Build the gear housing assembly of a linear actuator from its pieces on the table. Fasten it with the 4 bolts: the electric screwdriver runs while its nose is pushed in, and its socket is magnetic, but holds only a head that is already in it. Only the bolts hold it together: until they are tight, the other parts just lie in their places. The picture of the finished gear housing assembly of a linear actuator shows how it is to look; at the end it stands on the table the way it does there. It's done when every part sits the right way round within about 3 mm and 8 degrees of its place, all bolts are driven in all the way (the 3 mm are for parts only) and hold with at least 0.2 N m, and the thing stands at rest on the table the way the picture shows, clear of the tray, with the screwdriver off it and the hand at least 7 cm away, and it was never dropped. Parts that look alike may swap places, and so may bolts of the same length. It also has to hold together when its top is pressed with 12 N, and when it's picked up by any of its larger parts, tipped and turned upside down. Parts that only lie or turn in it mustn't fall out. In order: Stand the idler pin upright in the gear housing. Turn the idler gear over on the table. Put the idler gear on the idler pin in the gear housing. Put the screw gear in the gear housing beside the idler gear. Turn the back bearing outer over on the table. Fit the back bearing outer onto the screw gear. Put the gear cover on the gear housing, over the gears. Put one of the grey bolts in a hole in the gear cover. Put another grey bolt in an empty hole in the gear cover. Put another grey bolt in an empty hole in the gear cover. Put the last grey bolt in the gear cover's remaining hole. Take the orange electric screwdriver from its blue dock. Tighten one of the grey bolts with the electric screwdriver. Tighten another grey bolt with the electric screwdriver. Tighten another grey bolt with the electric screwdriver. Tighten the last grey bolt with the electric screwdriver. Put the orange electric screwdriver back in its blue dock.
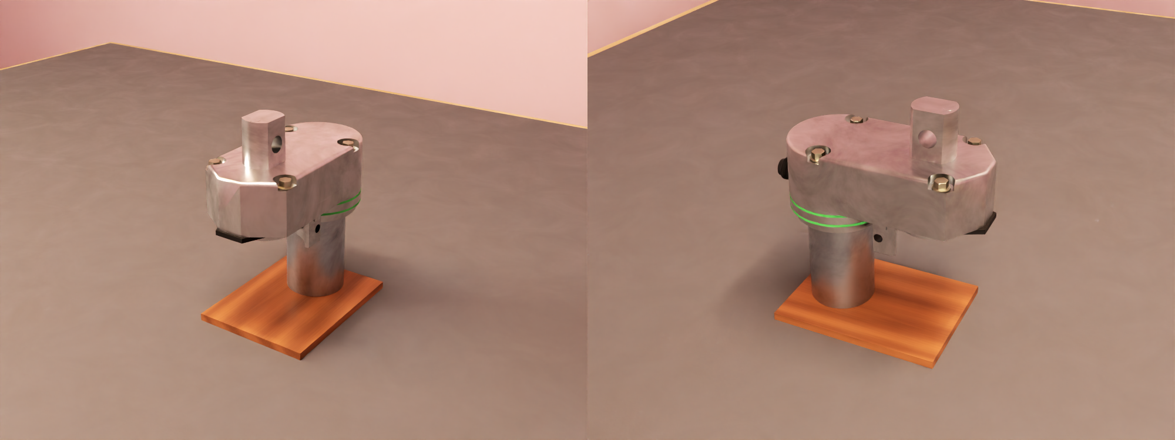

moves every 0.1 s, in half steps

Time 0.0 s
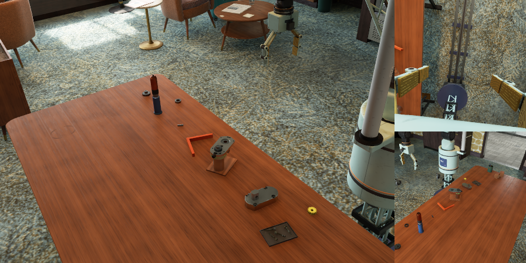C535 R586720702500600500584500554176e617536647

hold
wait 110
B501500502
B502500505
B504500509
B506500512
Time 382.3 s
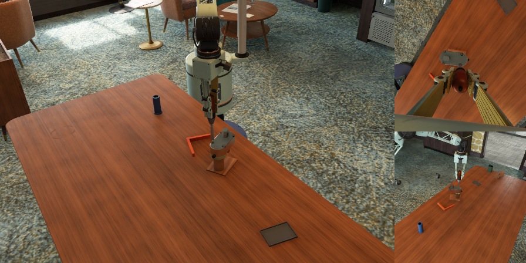C535 R498721595500600500450499413036e498605710

R500504500
hold
R501500502
hold
hold
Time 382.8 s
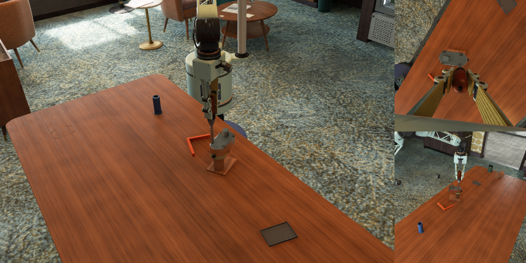C535 R498722595499600499450499413036e498605710

hold
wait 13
R498500501
R498506501
R499510498
R499510498
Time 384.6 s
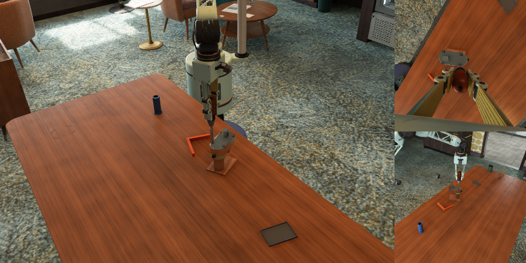C535 R498723595499600499450499413036e498605710

R500510500
hold
hold
R502506499499500498500
R500508497
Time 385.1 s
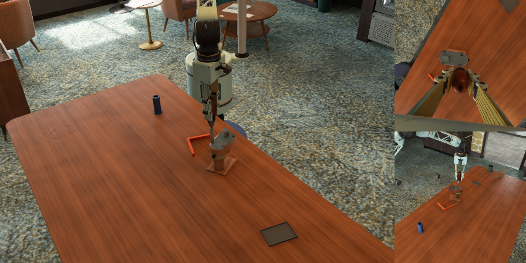C535 R498724595500600499450499413036e498605709

R499508498
hold
R500504500
R502506499
R502508499
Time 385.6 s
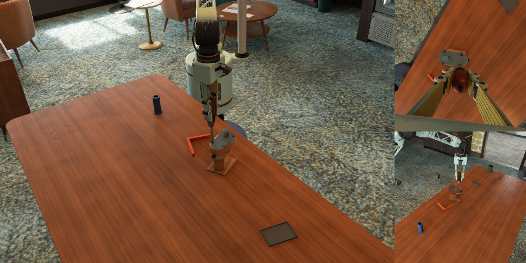C535 R498724595500600499450499413036e498605709

hold
hold
R500506500
hold
hold
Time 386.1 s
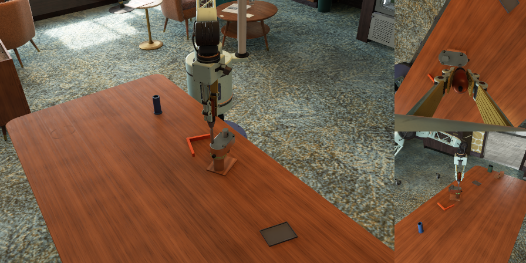C535 R498725595500600499450499413036e498605709

R500506497
R500508497
hold
hold
R500506500
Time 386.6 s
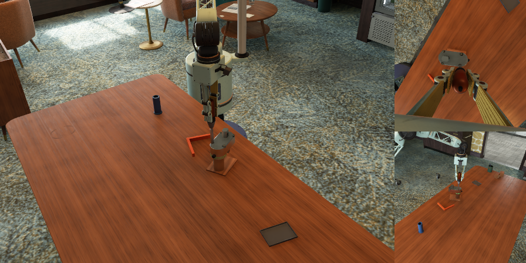C535 R498725595500600500450500413036e498606709

hold
hold
R502508499
hold
hold
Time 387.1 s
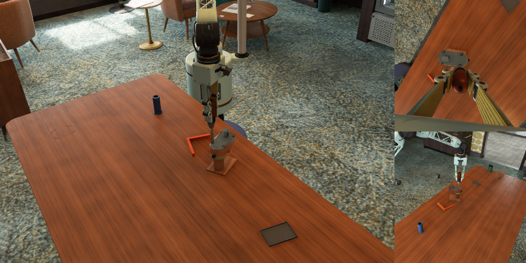C535 R498725595500600500450499413036e498606709

hold
R499508498
hold
hold
R502508499
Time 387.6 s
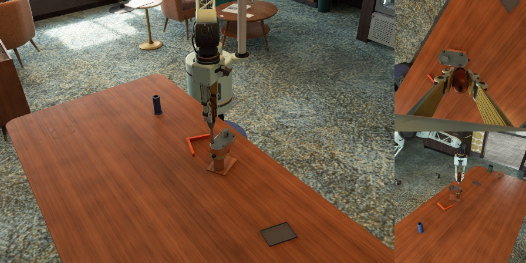C535 R498726595500600500450500413036e498606709

hold
hold
hold
R500508500
hold
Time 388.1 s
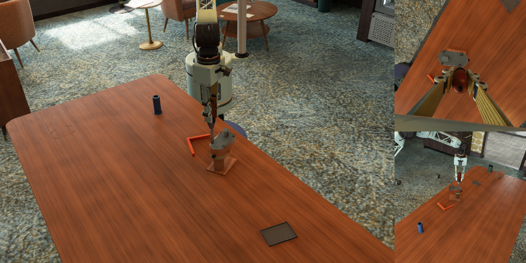C535 R498726595500600500450499413036e498606708

R500508500
hold
hold
R500508500
R500510500
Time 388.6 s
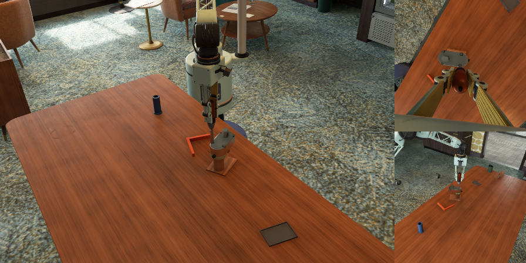C535 R498726595500600500450500413036e498606709

hold
hold
hold
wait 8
R500506497
R500502497
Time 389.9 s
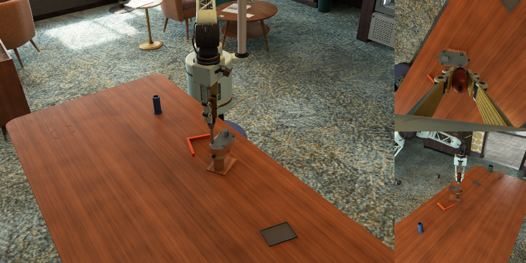C535 R498726595500600500450500413036e498606708

R499496498
R500490500
R499484498
R500476497
R502468499
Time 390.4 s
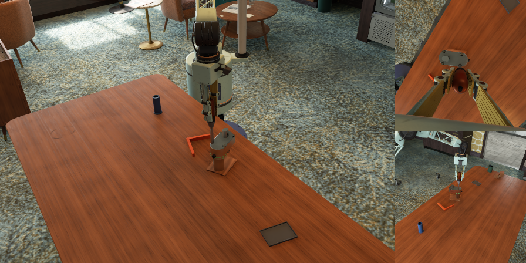C535 R498724595500600500450500413036e498606709

R507470500
R514476495
R522482487
R535488480
R544494476
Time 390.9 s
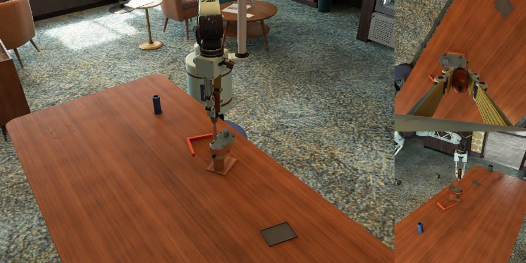C535 R502718593500600499450499413036e500606709

R546500475
R541500478
R532504482
R522506489
R513504493
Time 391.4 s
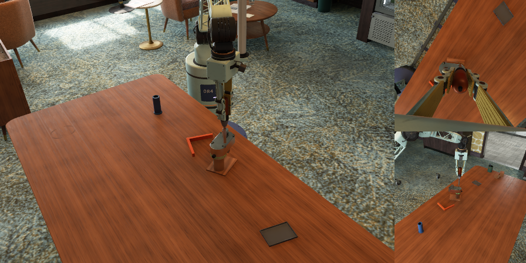C535 R512719588499600499450499413036e505611704

R503504498
R500504500
hold
hold
hold
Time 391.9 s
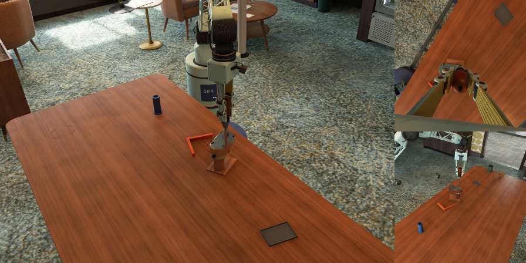C535 R512720587500600499450499413036e505611704

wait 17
R498498501
R495500503
R493500505
R492500506
R492502506501500502500
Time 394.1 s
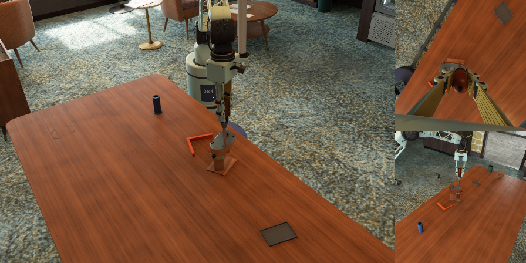C535 R511721588500600499450499413036e504610704

R493502505
R498502501
R500500500
R500500500
hold
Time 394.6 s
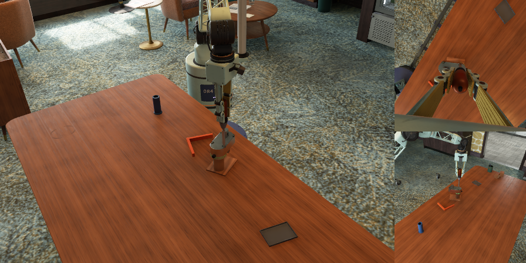C535 R510722589499600499450499413036e504610704

hold
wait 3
R500500500
R500506500
R500510500
R500510500
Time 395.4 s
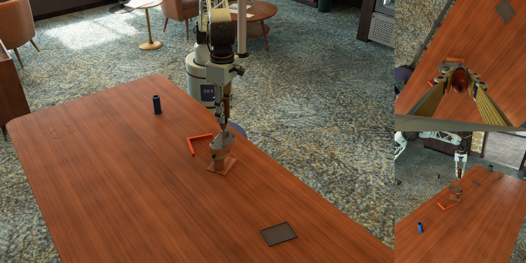C535 R510723589499600500450499413036e504611704

R500510500
hold
hold
hold
R499508498
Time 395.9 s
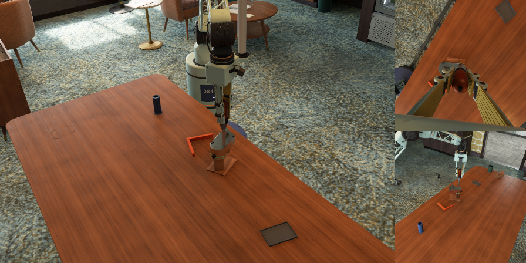C535 R510723589499600500450499413036e504611704

R500510500500500500500
hold
hold
R500502500
R500508500
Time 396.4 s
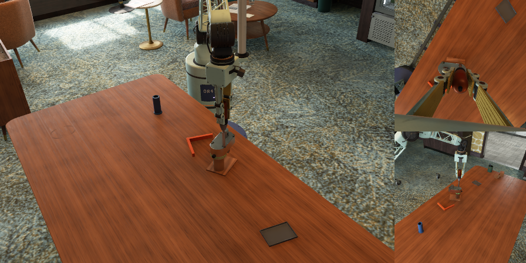C535 R510724589499600500450499413036e504611704

hold
R500508500
hold
R500508500
R500508500
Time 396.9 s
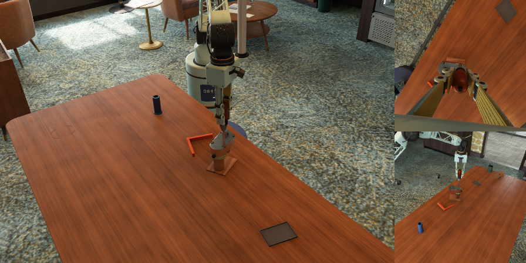C535 R510725589499600500450499413036e504611703

hold
R500510500
hold
hold
R500508500
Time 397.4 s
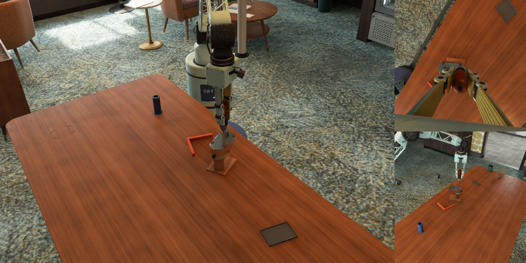C535 R510725589499600500450499413036e504611703

R500510500
hold
hold
R500510500
hold
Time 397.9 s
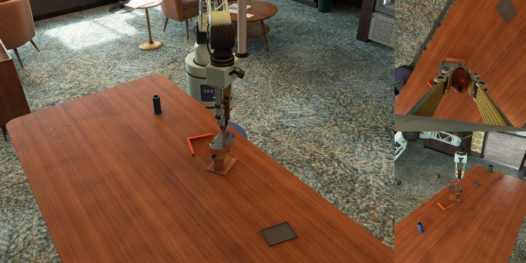C535 R510726589499600500450499413036e504611703

hold
hold
R500510500
hold
hold
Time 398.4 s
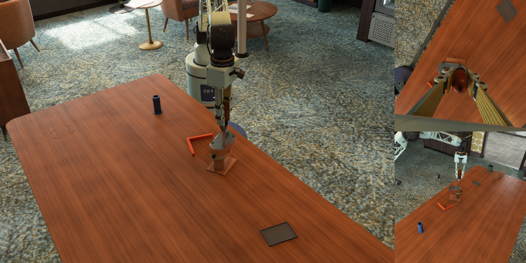C535 R510726589499600500450499413036e504611703

hold
hold
hold
R500510500
hold
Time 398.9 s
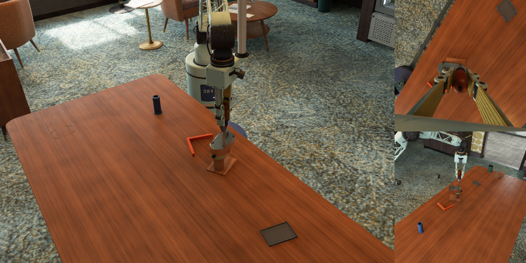C535 R510726589499600500450499413036e504612703

hold
hold
R500510500
hold
hold
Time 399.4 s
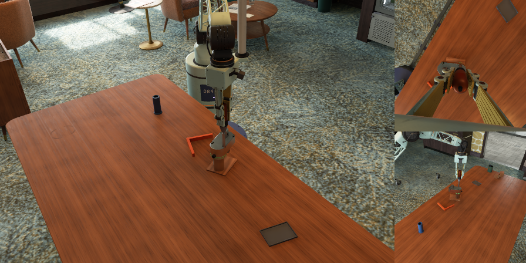C535 R510726589499600500450500413036e504612703

R500510500
hold
hold
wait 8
R500506500
R500504500
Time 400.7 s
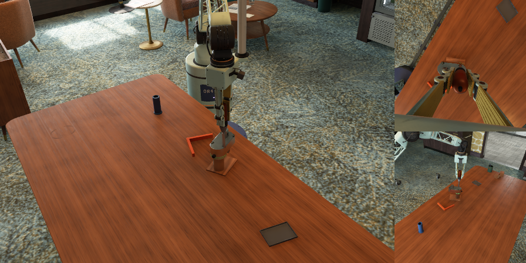C535 R510726589499600500450500413036e504612703

R500498500
R500494500
R500486500
R498480501
R500470503
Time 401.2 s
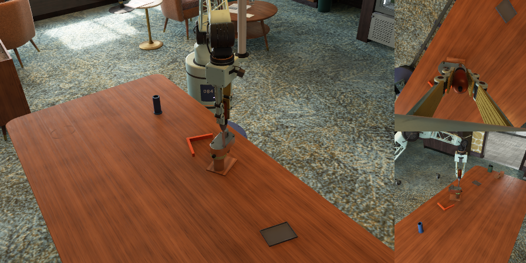C535 R510723589499600500450500413036e504611703

R502470503
R507476510
R511482519
R518486532
R525492541
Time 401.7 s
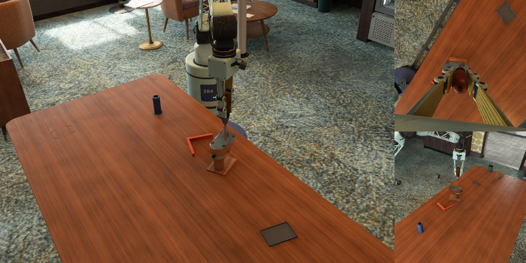C535 R513719593499600499450499413036e505607708

R529498548
R529498551
R526500547
R522502541
R516506530
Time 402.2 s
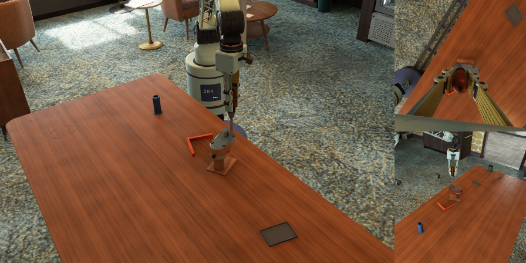C535 R520720605499600499450498413036e509599717

R512506521
R507506510
R502506503
R500504500
hold
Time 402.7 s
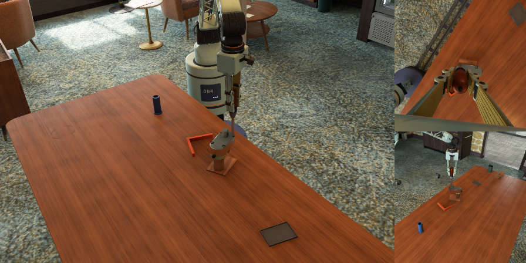C535 R521722607499600500450500413036e509598718

hold
R501498502
hold
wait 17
R500502500
R500506500
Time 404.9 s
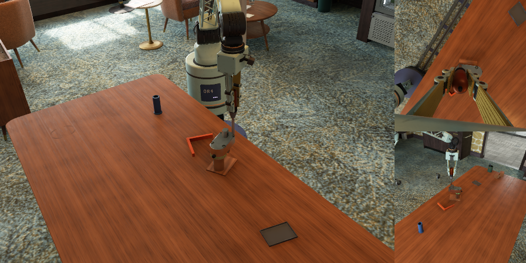C535 R521722607499600500450499413036e509598718

R500510500
R500510500
R500510500
hold
hold
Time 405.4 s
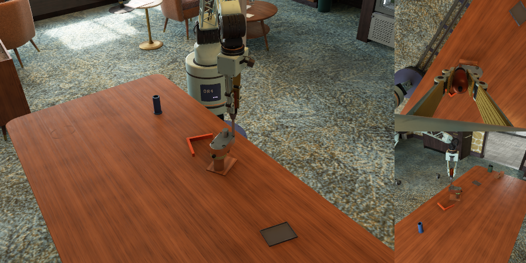C535 R521724607500600500450500413036e509599718

hold
R502508499
hold
hold
R498502501
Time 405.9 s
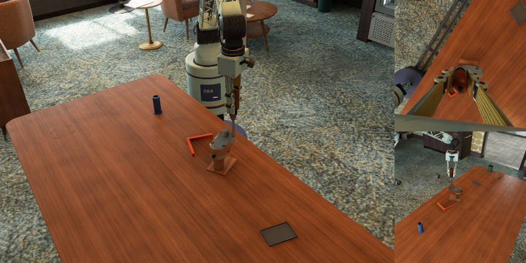C535 R521724607499600500450500413036e509599717

R500506500
hold
R500506500
hold
R499508498
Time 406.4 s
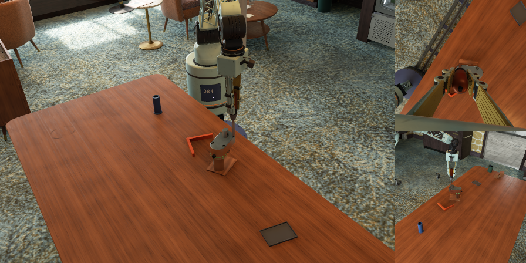C535 R521725607500600500450499413036e509599718

hold
hold
R500506500
hold
R500506500
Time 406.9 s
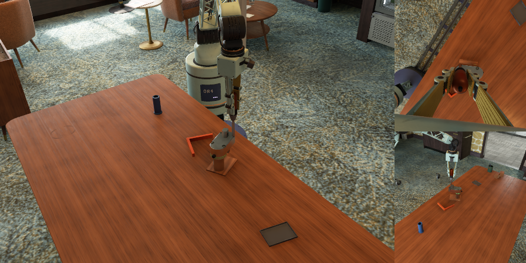C535 R521725607500600500450500413036e509599717

R500506500
R500508500
hold
hold
hold
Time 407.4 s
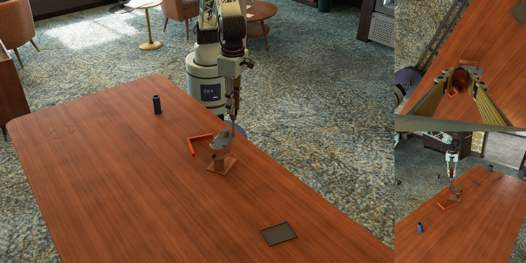C535 R521725607500600500450500413036e509599717

R500508500
hold
hold
hold
R500508500
